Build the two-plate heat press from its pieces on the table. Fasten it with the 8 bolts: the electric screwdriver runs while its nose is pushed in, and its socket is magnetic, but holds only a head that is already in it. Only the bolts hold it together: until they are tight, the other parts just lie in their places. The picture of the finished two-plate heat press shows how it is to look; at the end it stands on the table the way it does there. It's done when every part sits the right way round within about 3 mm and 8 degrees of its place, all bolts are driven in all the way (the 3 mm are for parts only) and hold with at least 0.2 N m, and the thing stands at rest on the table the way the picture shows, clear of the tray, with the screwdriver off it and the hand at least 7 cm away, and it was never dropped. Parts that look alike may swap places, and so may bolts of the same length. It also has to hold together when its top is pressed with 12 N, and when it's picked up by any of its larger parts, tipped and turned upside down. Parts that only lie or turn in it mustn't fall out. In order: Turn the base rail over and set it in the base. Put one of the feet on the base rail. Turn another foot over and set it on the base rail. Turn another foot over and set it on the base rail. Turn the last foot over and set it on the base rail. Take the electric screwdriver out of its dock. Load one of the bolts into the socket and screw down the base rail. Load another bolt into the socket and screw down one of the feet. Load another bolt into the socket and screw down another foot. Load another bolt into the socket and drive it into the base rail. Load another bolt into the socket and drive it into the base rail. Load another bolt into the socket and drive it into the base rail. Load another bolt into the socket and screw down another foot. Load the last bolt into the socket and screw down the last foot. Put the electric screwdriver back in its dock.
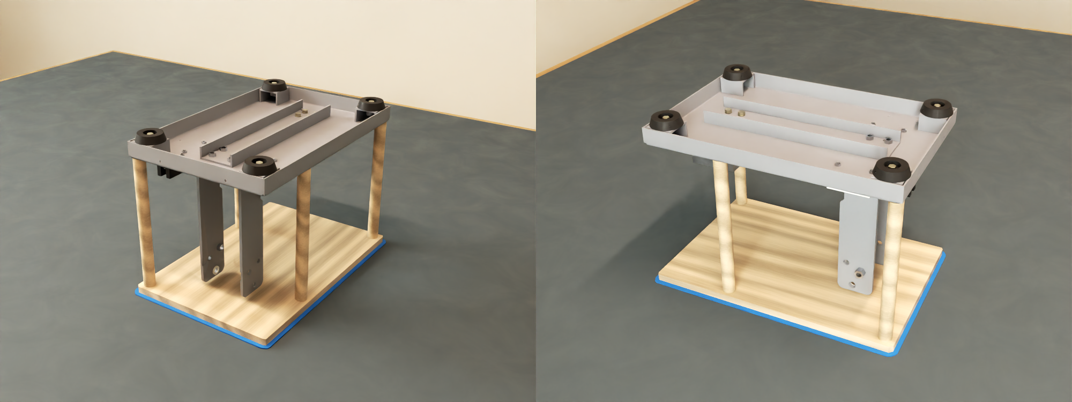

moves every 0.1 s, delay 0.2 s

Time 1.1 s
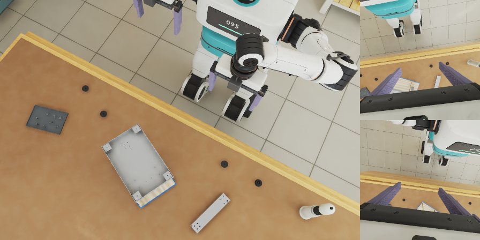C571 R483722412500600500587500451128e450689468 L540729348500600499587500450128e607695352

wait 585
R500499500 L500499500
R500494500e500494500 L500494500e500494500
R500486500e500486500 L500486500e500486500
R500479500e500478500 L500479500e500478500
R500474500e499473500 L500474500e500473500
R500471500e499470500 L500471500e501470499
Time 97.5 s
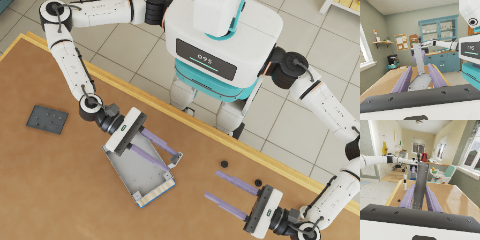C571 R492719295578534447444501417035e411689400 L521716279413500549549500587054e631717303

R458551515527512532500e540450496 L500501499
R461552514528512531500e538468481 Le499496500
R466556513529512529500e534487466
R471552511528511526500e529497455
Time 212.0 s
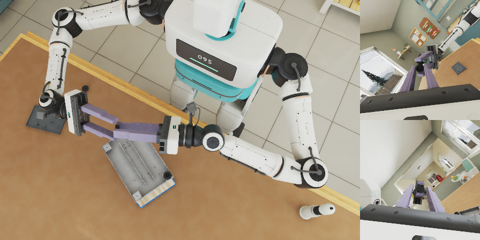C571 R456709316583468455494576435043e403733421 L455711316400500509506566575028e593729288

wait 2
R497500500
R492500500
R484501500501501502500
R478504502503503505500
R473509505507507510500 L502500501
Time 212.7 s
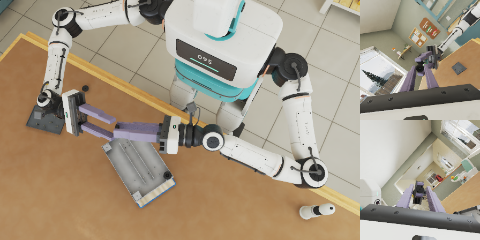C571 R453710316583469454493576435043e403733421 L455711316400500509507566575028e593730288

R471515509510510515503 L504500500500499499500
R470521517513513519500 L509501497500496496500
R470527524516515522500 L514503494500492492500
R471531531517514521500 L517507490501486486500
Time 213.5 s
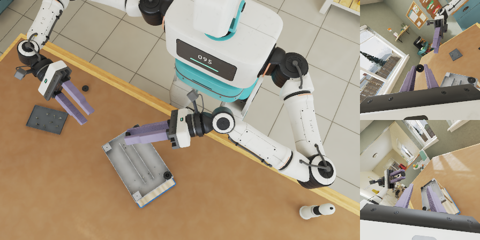C571 R427733336560534427436575483046e408718455 L465719306410537475501559580028e591717287

R477538534516510511500 L512535464515468470500
R479538535516510510500 L508538464518469472500
R482537536515509510500 L504538467520469476500
R484538538516509509500 L501538472521471480500
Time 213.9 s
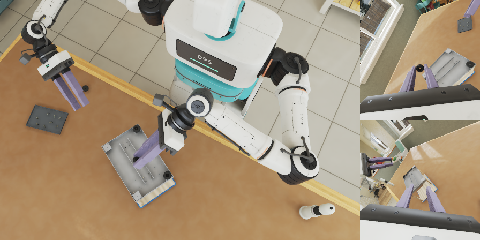C571 R419747349543556429425566507043e415715468 L469732292447572456486544589028e571703290

R484539540517510508503e516494519 L499536477522473484500
R484539540518510508500 L499535483523474487500
R484538538518510508500 L499534488524474489500
R484539537520511507497 L499532492522476492500
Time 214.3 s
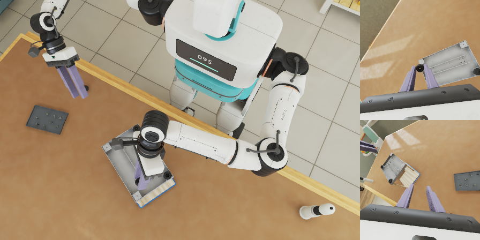C571 R410767368522579443421549537046e422711476 L470750281489596475454517587028e552704295

R484540537522512506500 L498530495518480495500
R485541535524513506500 L498526498513486497500
R488541532525514505500 L498521500508492499500
R491537526524513504500 L499514501503496500500
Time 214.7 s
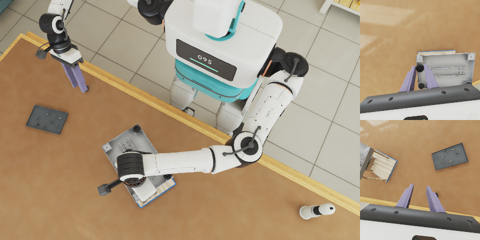C571 R404785383506595470427525564043e423708476 L470763280500600499433501574028e540709301

R493533519521511503500 L499508500
R495528513515509502500
R499524508510506501503
R501517504506503501500
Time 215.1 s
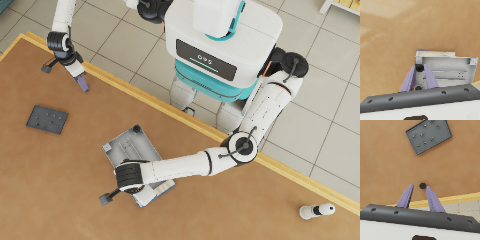C571 R401798391500600494437505577043e415712467 L470766280500600500431500573028e540711301

R501511500 L499500500
R501505499
R500501500500499500497 L500500500
R500500500
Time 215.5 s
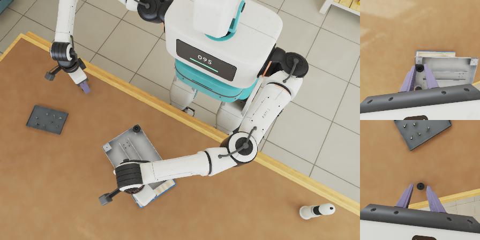C571 R401803391499600500439500579046e413714464 L469766280500600500431500573028e540711301

hold
hold
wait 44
R500503501 L499501499
R500507501 L498502498
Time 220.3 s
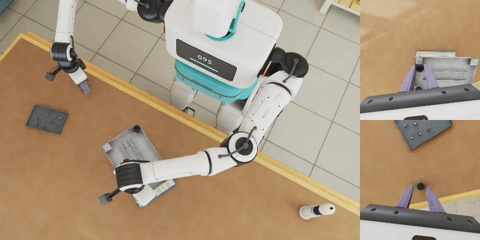C571 R401803391499600500438500579042e413714464 L469766280500600500431500573028e540711301

R499510501500501500500 L496503497
R499511501 L495503495
R500510500 L493503494
R500507500500500500497 L493503494499500500500
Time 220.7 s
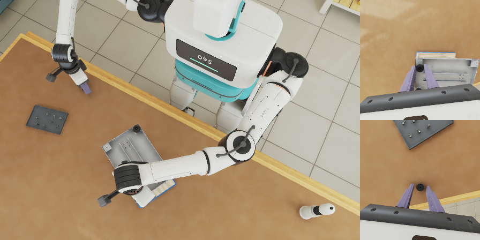C571 R401807392500600500439500579042e412715463 L468767279500600500431500573028e537712303

R499504500 L494503495
L497504496
L499503498
R500499500500500500497 L500503499
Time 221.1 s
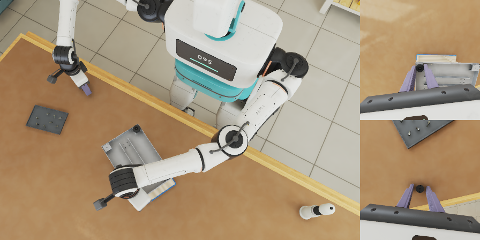C571 R400809392500600500439500579039e412715463 L465768277500600500431500573028e533711306

L500502499
R500499500500500500497 L500502499
L501501499
R500500500500500500497 L502501500
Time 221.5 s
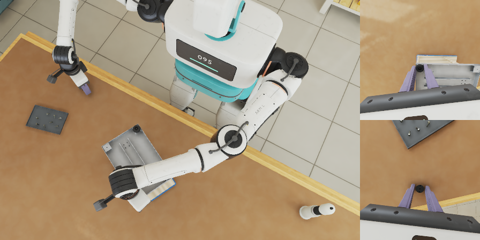C571 R401809392500600500439500579033e412715463 L465769276500600500431500573028e533712306

hold
R500500500500500500497 L501501501
L500501502
R500500500500500500497 L499501501
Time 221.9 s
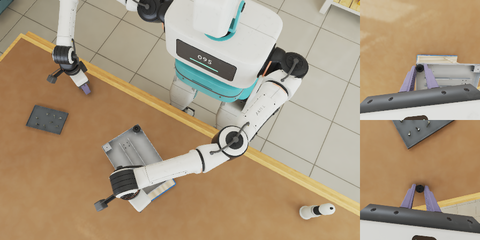C571 R400809392500600500439500579028e412715463 L466769277500600499431500573028e534712305

L499502501
L499503501
hold
hold
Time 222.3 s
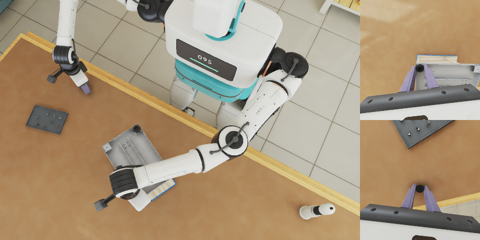C571 R401809392500600500439500579028e412715463 L466769277500600499431501573028e534712306

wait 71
R500500500 L500503501500500500510
R500496500
R500491499499499500500
R501483496495495501500
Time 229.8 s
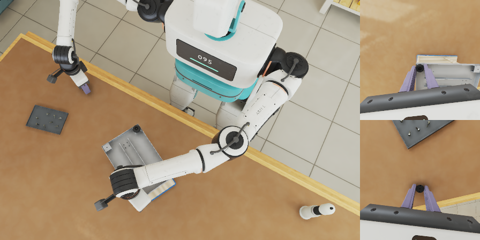C571 R401809392500600500439500579028e412715463 L466769277500600499431500573028e535712305

R503475492491491501500
R508469486487485500500e516487521
R513464480483481500500
R518461475481480499500
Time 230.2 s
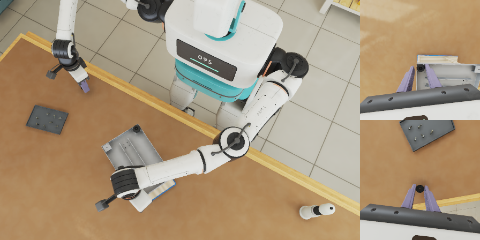C571 R403798388499599487429509569028e417710469 L466769276500600499431501572037e535713305

R522460470481480498500e513496516 L498502503
R524463469483481497500 L498499503
R525466468485483496500 L499494502501502500500
R527465468486485495500 L502486500500508500500
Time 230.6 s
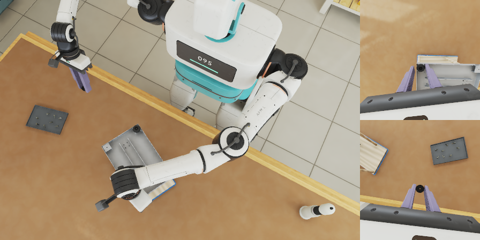C571 R412780377509592462412525541028e422708476 L466769277500600499431500572038e534713305

R529462467486485494500 L505479501500516500500
R531461466487485494500 L508473504500527500500
R533462466488485493500 L512471508500536500504
R536463466488486492500 L519469511499541501500
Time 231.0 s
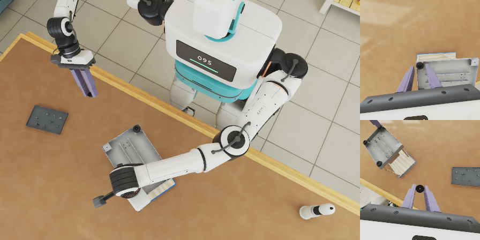C571 R423766364524583449408536517028e419712472 L467763277500600500445500583038e536708304

R536465467488486492500 L525470513497543502500e538484478
R534466468489486492500 L526473514494540505500
R532468470491487492500 L524478515492536508500
R532469472491488492500 L522481516491533512500
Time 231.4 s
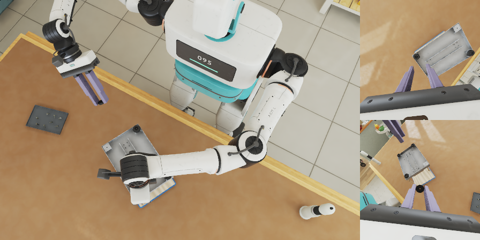C571 R438750350544570443412547490028e411716461 L475749282496600496503504600042e552703296

R533468473491488491500e486507465 L520481516491531517500
R535468473491487490500 L520480518492530522500
R536469472491485489500e488507456 L521478521493530525500
R536471472492485489500 L521478523496531527500
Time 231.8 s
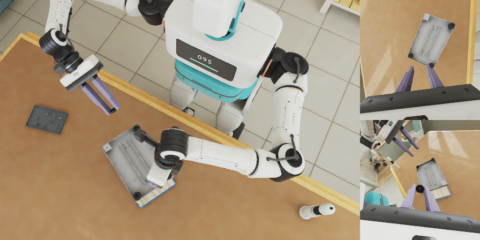C571 R455734337565553446425556464028e404720445 L485739290465593489551529581042e578706288

R534472474492485488500 L522477525499533528500
R535474476492484486500 L523476528503533530500
R537475477493482484500 L523476530507532532500
R538477480493481482500 L522474529510527534500
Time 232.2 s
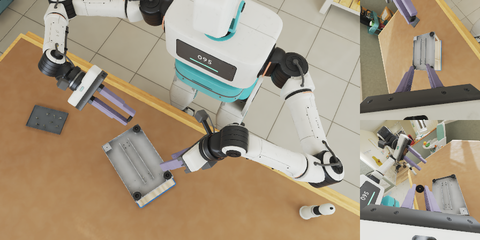C571 R468723327583537457444561444028e402724423 L494730300433574507565554554042e607721291

R537479484494480481500 L520472527514520536500
R531483490496483484500 L515473524516513535500
R525489494498488488500 L508476517517506534500
R518493498498493492500 L502480513517502532500
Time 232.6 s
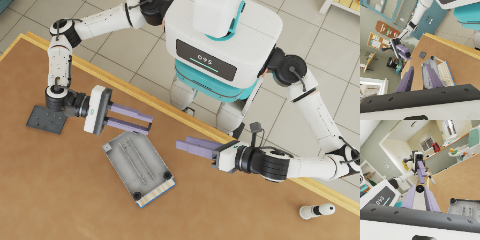C571 R484713319598510482480565427028e407733399 L503719313414530542548577543042e626738302

R512497499499496496500 L495485509516500528500
R507499499 L489490506513500523500
L486494504509500516500
L486497502505500509500
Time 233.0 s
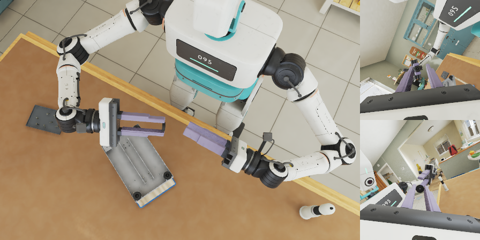C571 R491710318600500492494565425028e410736392 L503711318413481546514579560042e624759312

L489500501
L493500500
L497500500501500500500
hold
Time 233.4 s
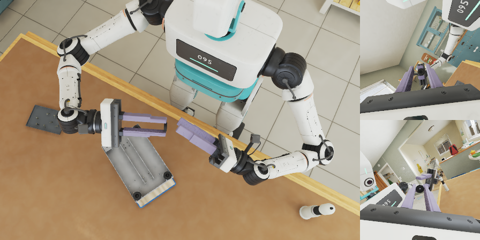C571 R492710318600500492494565425028e410736393 L498709319417468545505576564042e617766313

hold
hold
hold
hold
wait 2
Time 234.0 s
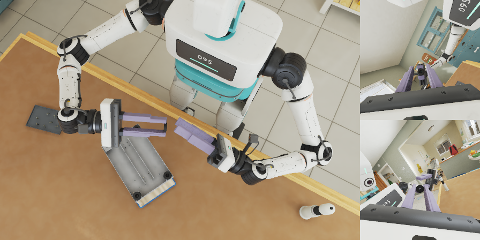C571 R491710318600500492494565425028e410736393 L497709319417467544505576565042e617766313

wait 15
L499500500
L496501499
L493501499
L490501499
L489500500
L490499501
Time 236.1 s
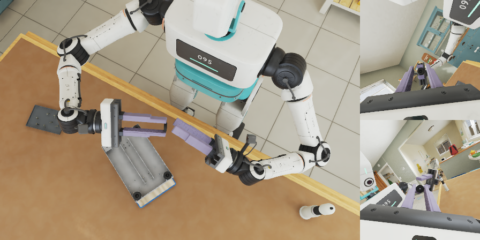C571 R492710318600500492494565425028e410736393 L495710319417467544505576565042e615766312

L491499500
L493500500
L495500500
hold
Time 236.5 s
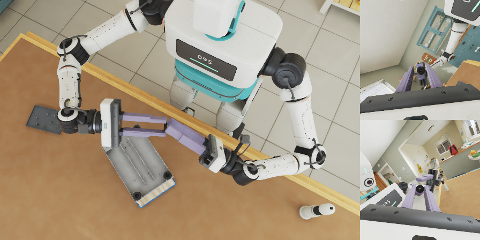C571 R491710318600500492494565425028e410736393 L491709319417467544505576565042e611767310

hold
L500500500500500500497
hold
L500501500
hold
L500500500500500500497
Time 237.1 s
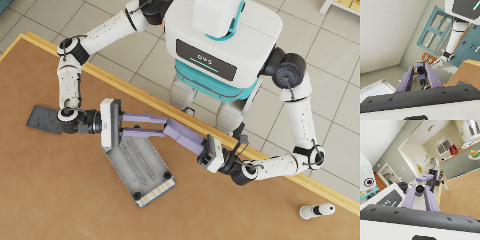C571 R491710318600500492494565425028e410736393 L490709319417467544505576565039e610767310

hold
L500500500500500500497
hold
L500500500500500500497
